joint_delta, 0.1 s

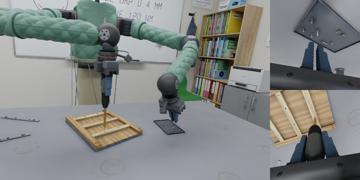R joints 78 29 -87 92 -101 87 -42, 821 -43 199, 0 -1 -100, 97 26 0, 31. L joints 76 36 -101 83 73 -96 165, 814 294 53, -21 42 -88, -90 -43 1, 7. Torso joints 753. Camera 1452 -152 362, -91 33 -23, 33 94 7

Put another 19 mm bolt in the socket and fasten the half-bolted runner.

R499499499501499499502470 L500500500500500500500501
